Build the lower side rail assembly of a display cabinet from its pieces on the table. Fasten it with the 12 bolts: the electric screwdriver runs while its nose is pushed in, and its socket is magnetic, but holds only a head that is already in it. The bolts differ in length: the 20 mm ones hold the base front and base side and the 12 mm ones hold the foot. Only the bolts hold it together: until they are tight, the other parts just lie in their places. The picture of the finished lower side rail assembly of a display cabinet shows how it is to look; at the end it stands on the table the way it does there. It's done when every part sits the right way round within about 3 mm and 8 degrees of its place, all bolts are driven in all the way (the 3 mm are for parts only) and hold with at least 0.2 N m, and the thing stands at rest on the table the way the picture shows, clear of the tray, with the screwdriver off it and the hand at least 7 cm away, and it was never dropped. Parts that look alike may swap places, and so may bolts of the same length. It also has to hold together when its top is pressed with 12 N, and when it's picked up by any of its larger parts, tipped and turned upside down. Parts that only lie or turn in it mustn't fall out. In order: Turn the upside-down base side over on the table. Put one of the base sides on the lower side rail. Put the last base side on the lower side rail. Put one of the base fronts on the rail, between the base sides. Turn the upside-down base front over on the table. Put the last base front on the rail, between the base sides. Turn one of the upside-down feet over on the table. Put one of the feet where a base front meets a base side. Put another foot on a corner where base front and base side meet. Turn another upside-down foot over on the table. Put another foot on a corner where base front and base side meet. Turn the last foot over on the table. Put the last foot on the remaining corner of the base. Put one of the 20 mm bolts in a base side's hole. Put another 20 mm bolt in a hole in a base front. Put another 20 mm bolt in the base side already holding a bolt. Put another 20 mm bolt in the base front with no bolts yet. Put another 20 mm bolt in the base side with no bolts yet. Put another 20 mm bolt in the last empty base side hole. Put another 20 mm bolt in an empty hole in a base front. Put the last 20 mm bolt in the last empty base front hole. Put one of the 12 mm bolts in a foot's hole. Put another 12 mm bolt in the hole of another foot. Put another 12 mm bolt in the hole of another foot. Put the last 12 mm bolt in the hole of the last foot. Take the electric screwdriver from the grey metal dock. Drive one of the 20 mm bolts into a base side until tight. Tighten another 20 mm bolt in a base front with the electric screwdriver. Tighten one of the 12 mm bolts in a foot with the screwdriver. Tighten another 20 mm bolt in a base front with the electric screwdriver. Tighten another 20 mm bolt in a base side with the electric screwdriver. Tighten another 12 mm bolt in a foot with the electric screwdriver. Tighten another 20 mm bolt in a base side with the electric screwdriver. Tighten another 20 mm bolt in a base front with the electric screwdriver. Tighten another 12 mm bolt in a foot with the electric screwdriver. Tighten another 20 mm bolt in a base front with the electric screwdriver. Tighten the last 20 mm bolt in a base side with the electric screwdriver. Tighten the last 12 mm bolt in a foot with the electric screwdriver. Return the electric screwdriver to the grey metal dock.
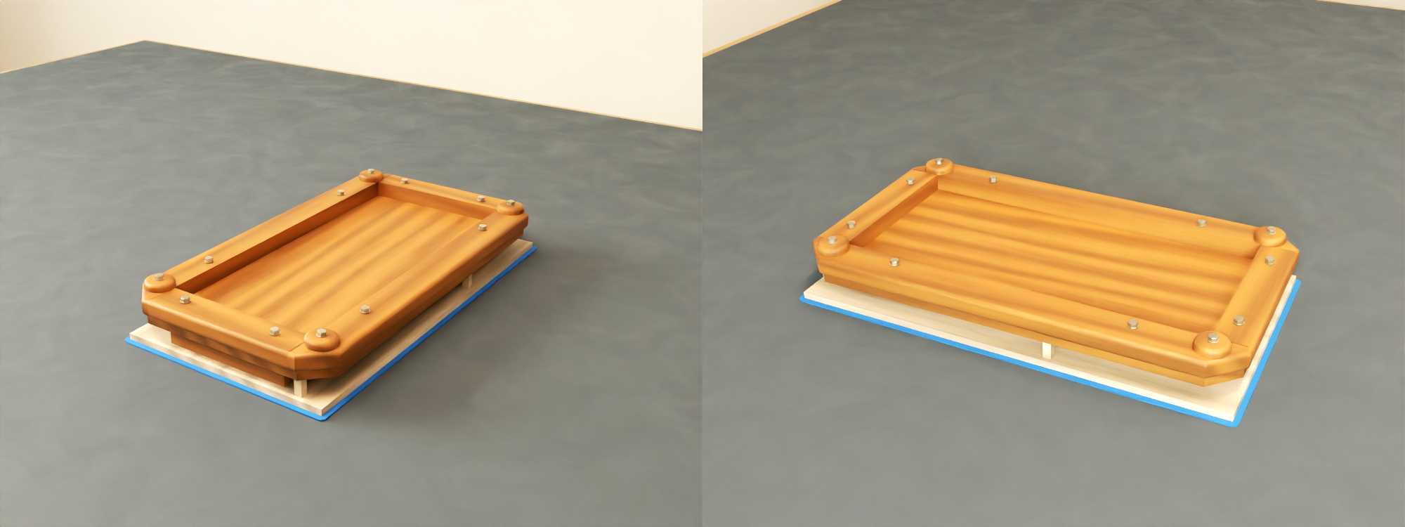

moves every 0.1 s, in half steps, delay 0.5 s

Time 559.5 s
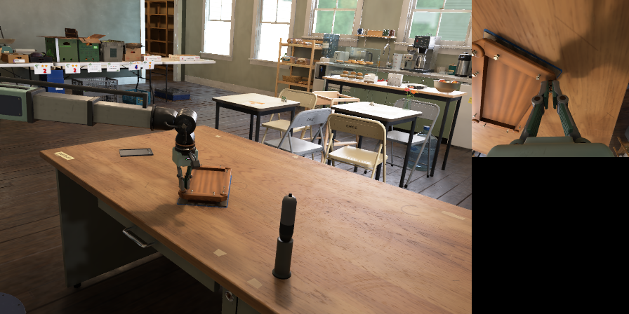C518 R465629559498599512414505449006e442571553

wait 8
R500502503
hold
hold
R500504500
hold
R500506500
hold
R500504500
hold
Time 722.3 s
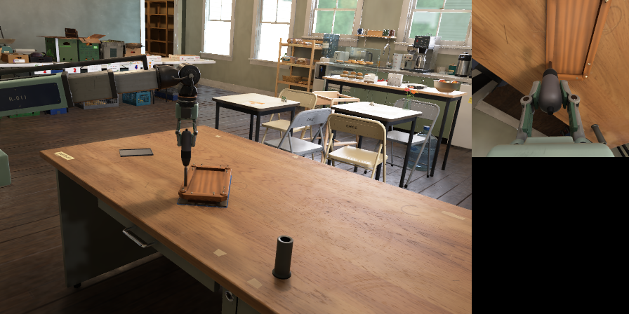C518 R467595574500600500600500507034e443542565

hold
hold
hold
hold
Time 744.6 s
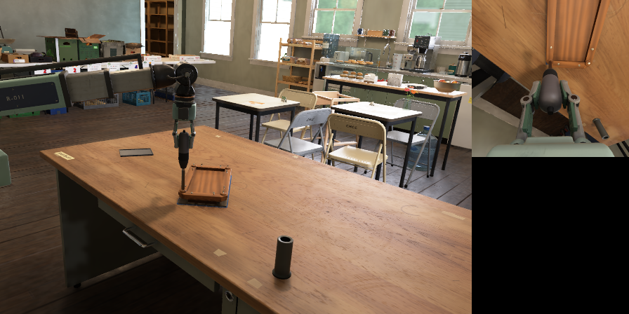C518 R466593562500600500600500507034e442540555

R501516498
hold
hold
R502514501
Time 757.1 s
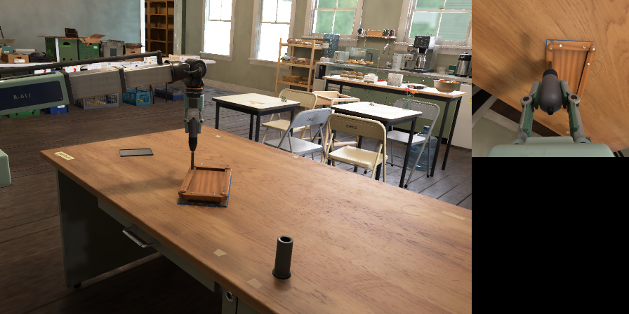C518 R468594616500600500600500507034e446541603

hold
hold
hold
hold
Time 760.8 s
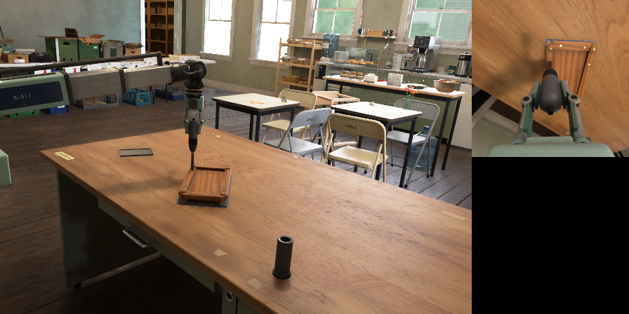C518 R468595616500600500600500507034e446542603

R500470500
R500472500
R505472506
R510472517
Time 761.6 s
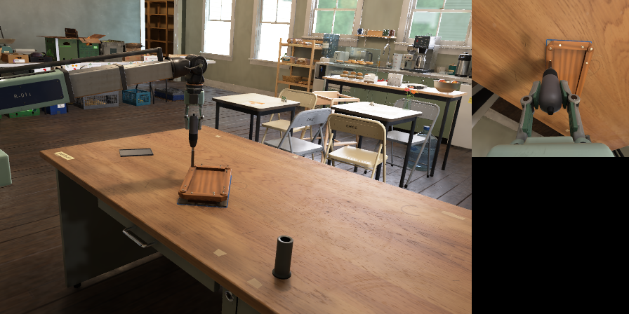C518 R468590616500600500600500507034e446536603

R526480540
hold
hold
hold
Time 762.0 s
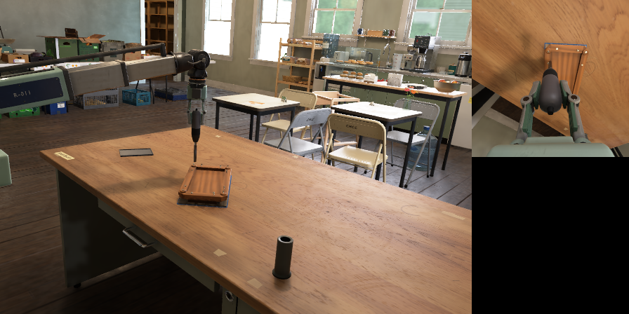C518 R473584624500600500600500507034e451532610

hold
hold
hold
hold
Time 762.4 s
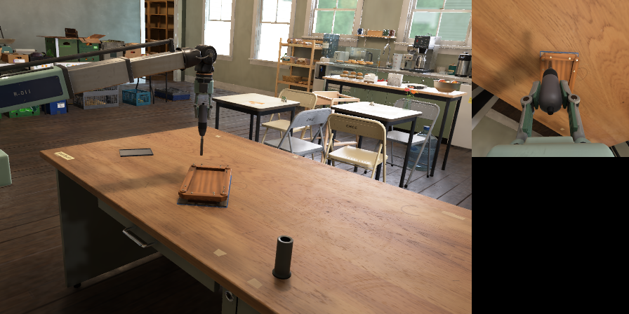C518 R476582629500600499600500507034e455529615

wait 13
R500500500
R502506501
R500518503
R501534506
R501542506
R501544506
R500534503
R499522502
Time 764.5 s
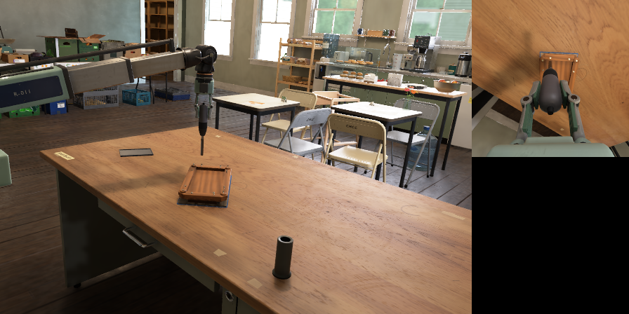C518 R476583629500600500600500507034e455530615

R500512500
R500508500
R500506500
R498504499
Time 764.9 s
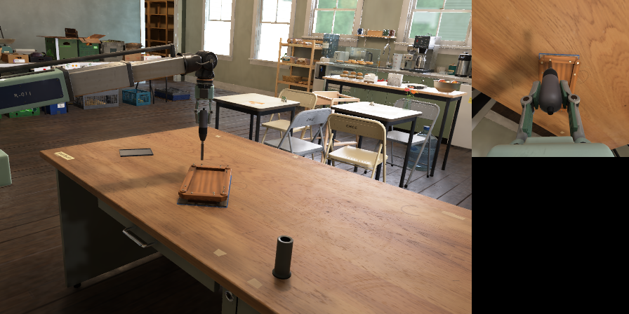C518 R476589630500600500600500507034e455537616

hold
hold
R501504498
hold
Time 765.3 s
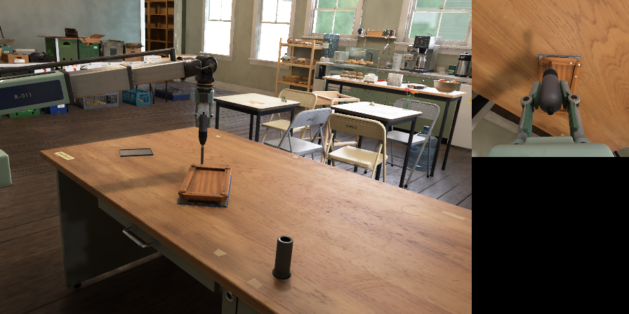C518 R476592630500600500600500507034e455538616

hold
hold
hold
hold
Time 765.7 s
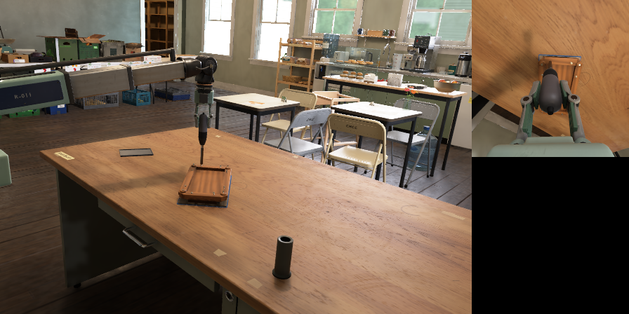C518 R476592630499600500600501507034e455538616

hold
hold
hold
hold
hold
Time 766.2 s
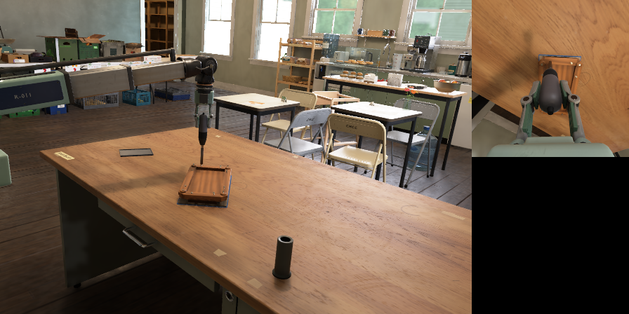C518 R476592630499600500600501507034e455538616

R500506500
R500512500
R500514500
hold
R502512501
R501514498
hold
R500512500
R500514500
hold
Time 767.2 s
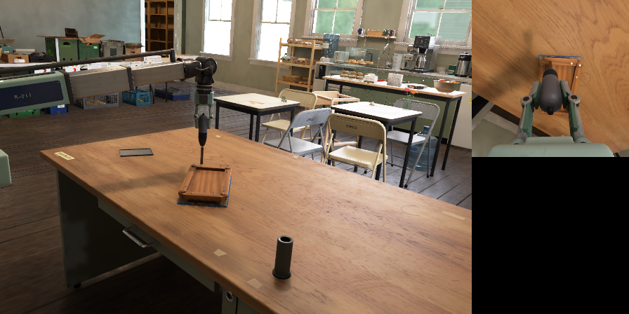C518 R476593630500600500600500507034e455539616

R502514501
R502516501
hold
hold
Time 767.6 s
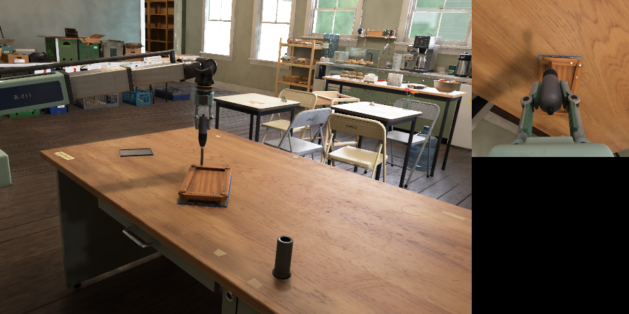C518 R476594630500600500600500507034e455540616

hold
R500516500
hold
R500516500
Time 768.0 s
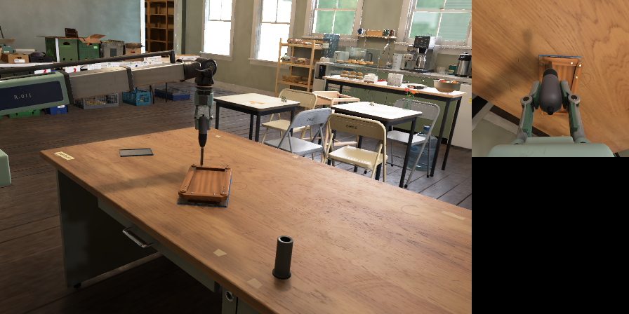C518 R476594630500600500600500507034e455540616

hold
R502516501
hold
R502516501
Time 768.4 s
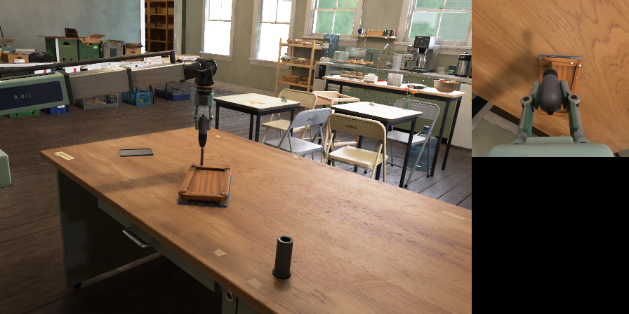C518 R476594630500600500600500507034e455540616

hold
hold
R500516500
hold
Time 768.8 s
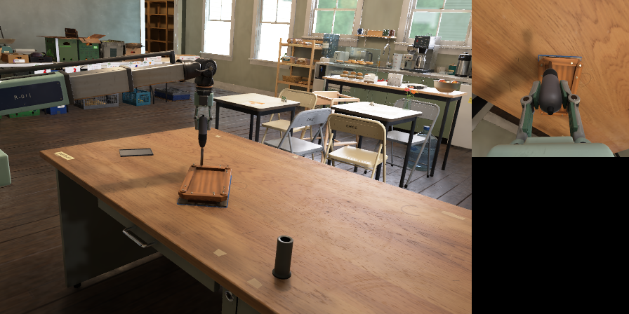C518 R476594630500600500600500507034e455540616

R500516500
hold
R502516501
hold
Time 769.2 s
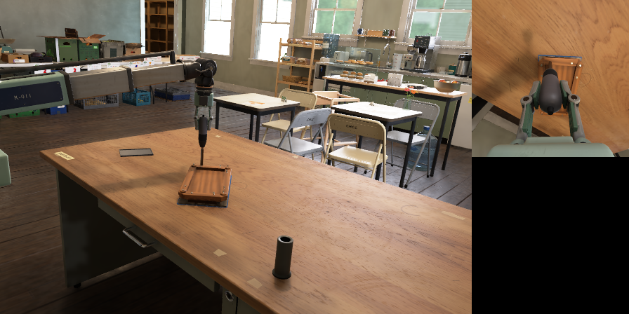C518 R476594630500600500600500507034e455541616

R502516501
hold
hold
R500516500
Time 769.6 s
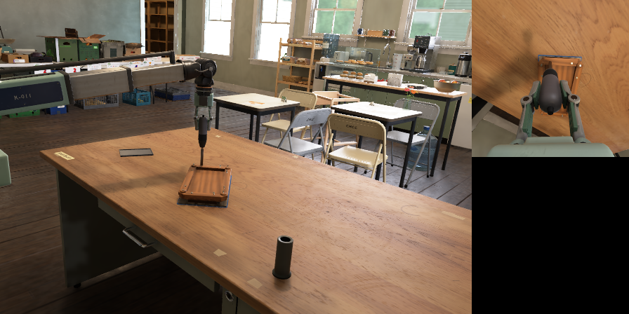C518 R476594630500600500600500507034e455541616

hold
hold
R502516501
hold
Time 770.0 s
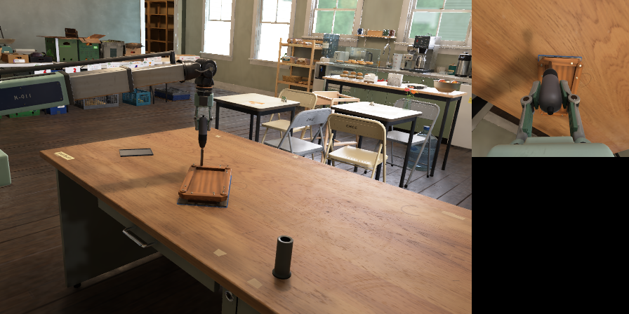C518 R476595630500600500600500507034e455541616

R502516501
hold
hold
R500516500
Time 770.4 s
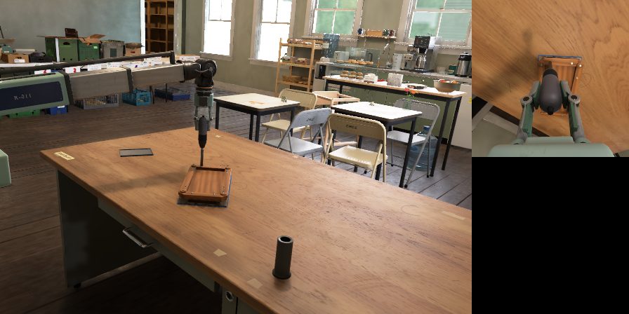C518 R476595630500600500600500507034e455541616

hold
R500516500
hold
R502516501
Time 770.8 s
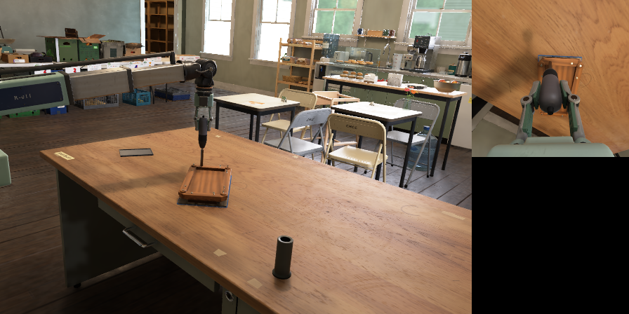C518 R476595630500600500600500507034e455541616

hold
R502516501
hold
hold
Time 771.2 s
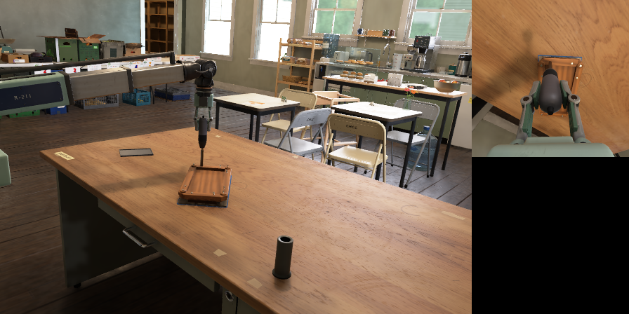C518 R476595630500600500600500507034e455541616

hold
hold
hold
hold
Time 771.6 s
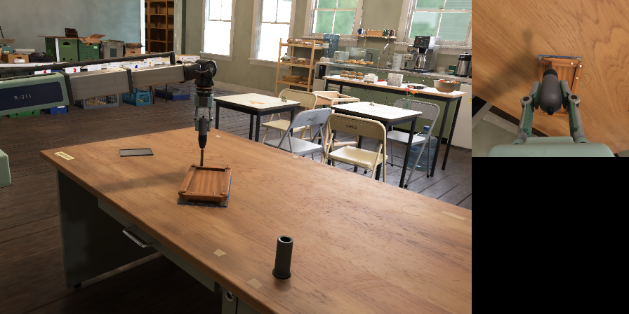C518 R476595630500600500600500507034e455541616

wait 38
R502512501
R502504501
R502494501
R502486501
R500478500
R500476500
R498470499
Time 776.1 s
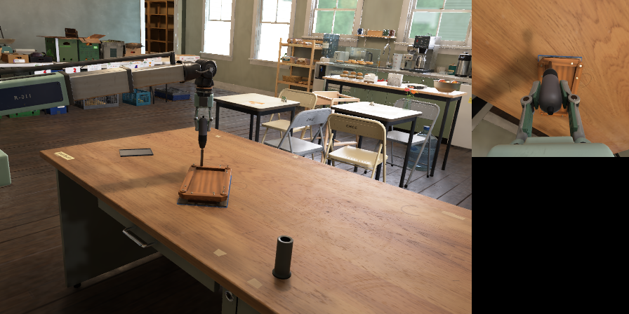C518 R476595630500600500600500507034e455541616

R497470498
R494468498
R480460493
R466452489
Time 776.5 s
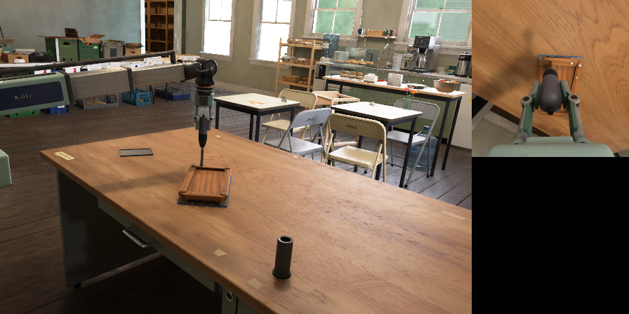C518 R476593630499600499600501507034e455539616

R458454487
R460460487
R473472490
hold
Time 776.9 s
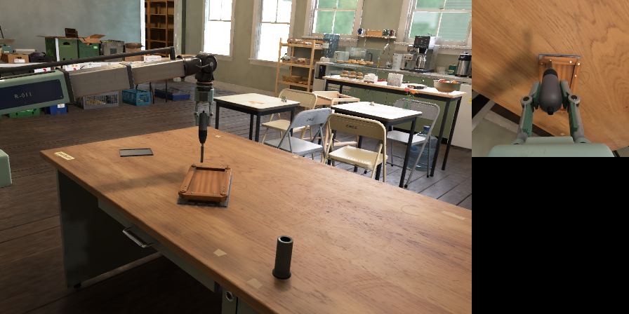C518 R476589630500600500600500507034e454535616

hold
hold
hold
hold
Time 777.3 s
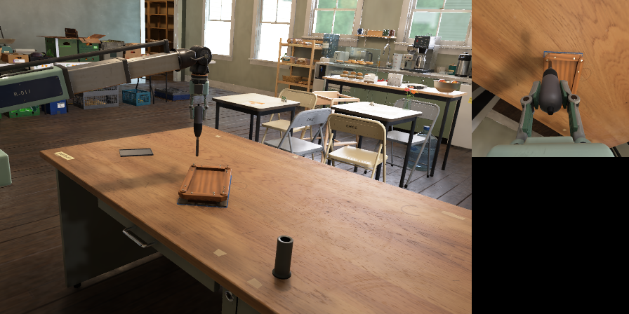C518 R470582628500600500600500507034e448529613

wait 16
R498498499
R498500496503500500500
R499508487509500501500
R500518473517500500500
R500528458526500501500
R498536447533502501500
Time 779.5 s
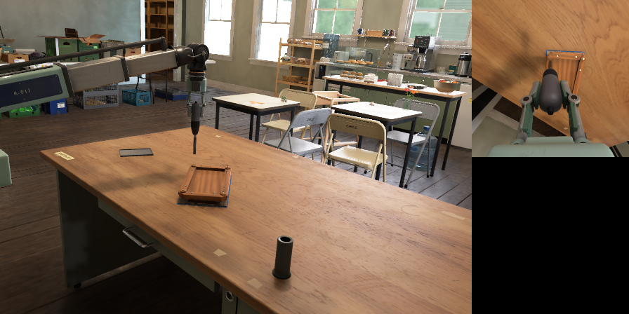C518 R469581628500600500600500507034e448529613

R498540447536500501500
R499538453532500500500
R500532466523500499500
R500524483
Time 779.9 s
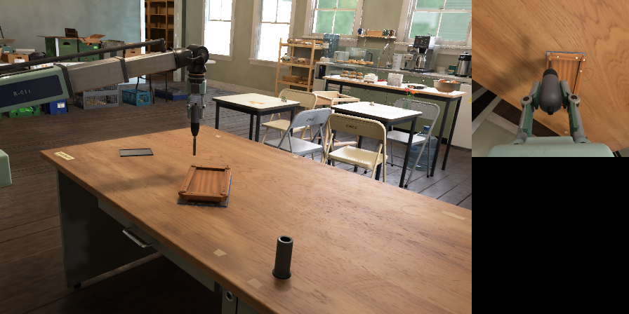C518 R469583624499600507600500507034e447531606

R500514493
R498506499502500501500
R500502500
hold
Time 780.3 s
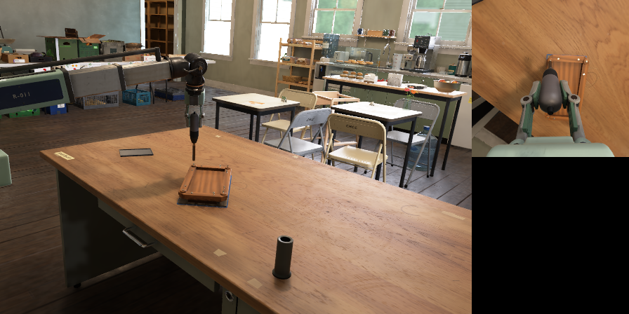C518 R469590617499597525600500507034e446538590

hold
hold
hold
hold
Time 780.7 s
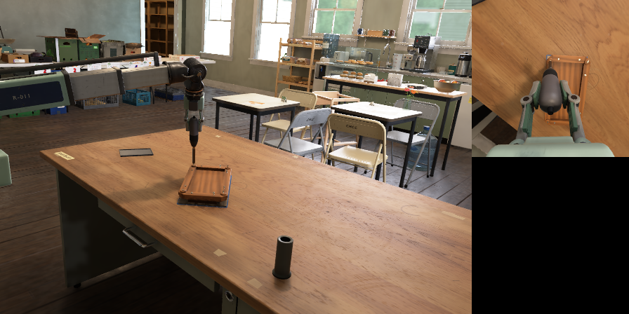C518 R469592616499596527600499507034e446540589

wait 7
R500500500
hold
R500502500
R499502502
R499504502
hold
R500502500
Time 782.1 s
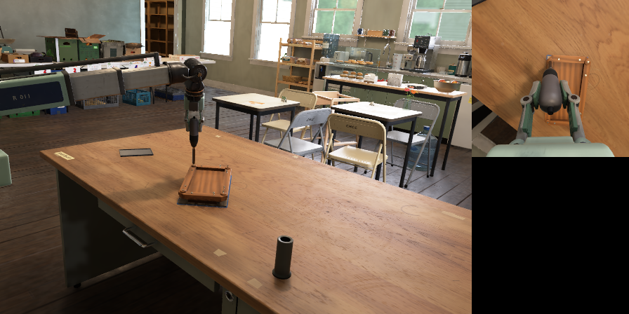C518 R469592616499596527600500507034e446541589

R500502500
R500502500500500500500
hold
hold
